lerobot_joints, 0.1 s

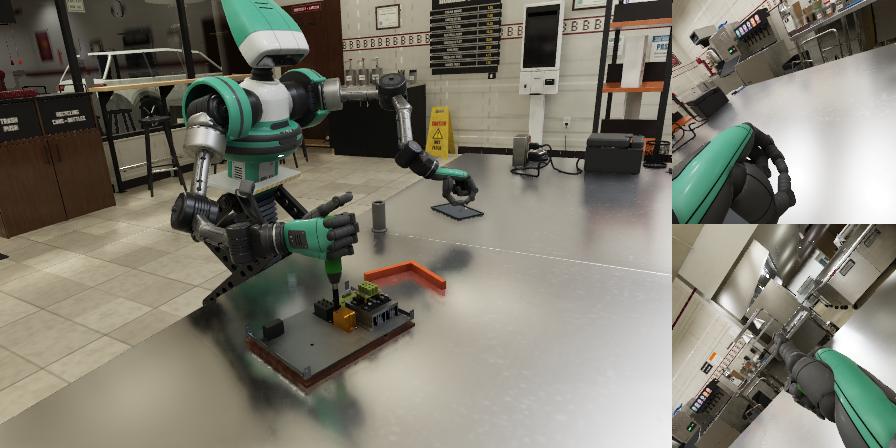R joints 24 36 18 73 119 -47 3, 617 -435 211, 50 87 6, 86 -50 11, 0, tips 66 95 80, 22 43 75, 5 41 74, -12 39 73, -29 45 75. L joints 104 26 -120 91 37 -76 130, 640 141 66, 34 1 -94, -71 -66 -26, 0, tips 18 -39 106, 19 -51 108, 7 -45 65, -10 -42 58, -21 -41 53. Torso joints 210. Base. Camera 1034 -1159 484, -51 80 -32, 85 52 -6
{"right_j1.pos": 23.5, "right_j2.pos": 36.3, "right_j3.pos": 17.9, "right_j4.pos": 72.6, "right_j5.pos": 119.5, "right_j6.pos": -47.4, "right_j7.pos": 3.1, "right_grip.pos": 0, "right_thumb_x.pos": 65.6, "right_thumb_y.pos": 95.0, "right_thumb_z.pos": 80.1, "right_index_x.pos": 21.9, "right_index_y.pos": 42.8, "right_index_z.pos": 75.1, "right_middle_x.pos": 4.8, "right_middle_y.pos": 40.9, "right_middle_z.pos": 74.1, "right_ring_x.pos": -11.7, "right_ring_y.pos": 39.3, "right_ring_z.pos": 72.9, "right_little_x.pos": -28.7, "right_little_y.pos": 44.7, "right_little_z.pos": 74.7, "left_j1.pos": 103.8, "left_j2.pos": 26.4, "left_j3.pos": -119.9, "left_j4.pos": 91.2, "left_j5.pos": 37.4, "left_j6.pos": -75.8, "left_j7.pos": 130.3, "left_grip.pos": 0, "left_thumb_x.pos": 17.6, "left_thumb_y.pos": -38.8, "left_thumb_z.pos": 106.3, "left_index_x.pos": 19.4, "left_index_y.pos": -51.2, "left_index_z.pos": 108.1, "left_middle_x.pos": 6.8, "left_middle_y.pos": -44.7, "left_middle_z.pos": 65.2, "left_ring_x.pos": -10.3, "left_ring_y.pos": -41.6, "left_ring_z.pos": 58.4, "left_little_x.pos": -21.5, "left_little_y.pos": -41.2, "left_little_z.pos": 52.9, "t1.pos": 209.9, "forward.pos": 0.0, "left.pos": 0.0, "turn_left.pos": 0.0}

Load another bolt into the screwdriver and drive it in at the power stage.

{"right_j1.pos": 23.3, "right_j2.pos": 36.7, "right_j3.pos": 17.7, "right_j4.pos": 73.3, "right_j5.pos": 119.1, "right_j6.pos": -47.0, "right_j7.pos": 3.8, "right_grip.pos": 0, "right_thumb_x.pos": 64.5, "right_thumb_y.pos": 95.2, "right_thumb_z.pos": 80.4, "right_index_x.pos": 22.2, "right_index_y.pos": 44.1, "right_index_z.pos": 71.9, "right_middle_x.pos": 4.8, "right_middle_y.pos": 42.2, "right_middle_z.pos": 70.5, "right_ring_x.pos": -11.6, "right_ring_y.pos": 40.7, "right_ring_z.pos": 70.6, "right_little_x.pos": -28.8, "right_little_y.pos": 44.8, "right_little_z.pos": 74.0, "left_j1.pos": 105.0, "left_j2.pos": 25.5, "left_j3.pos": -123.5, "left_j4.pos": 95.1, "left_j5.pos": 28.7, "left_j6.pos": -71.3, "left_j7.pos": 127.9, "left_grip.pos": 0, "left_thumb_x.pos": 18.3, "left_thumb_y.pos": -41.4, "left_thumb_z.pos": 104.7, "left_index_x.pos": 19.5, "left_index_y.pos": -47.3, "left_index_z.pos": 105.2, "left_middle_x.pos": 6.8, "left_middle_y.pos": -44.2, "left_middle_z.pos": 65.6, "left_ring_x.pos": -10.5, "left_ring_y.pos": -41.8, "left_ring_z.pos": 58.2, "left_little_x.pos": -20.7, "left_little_y.pos": -40.3, "left_little_z.pos": 53.4, "t1.pos": 210.5, "forward.pos": 0.0, "left.pos": -0.2, "turn_left.pos": 0.0}
